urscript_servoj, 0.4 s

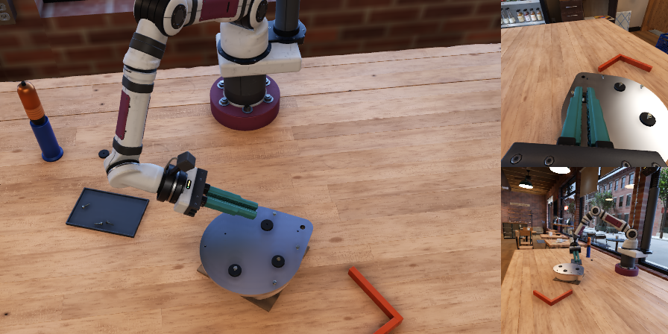R joints 37 56 96 29 97 5, 390 -36 110, 20 90 -38, 96 -26 -13, 6. Camera 985 -111 954, -64 8 -77, 12 99 0
servoj([0.6406, 0.9715, 1.6672, 0.4997, 1.6961, 0.0811])
rq_move(235)

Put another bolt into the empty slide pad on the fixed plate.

servoj([0.6199, 1.0338, 1.7177, 0.6169, 1.7088, -0.1494])
rq_move(233)
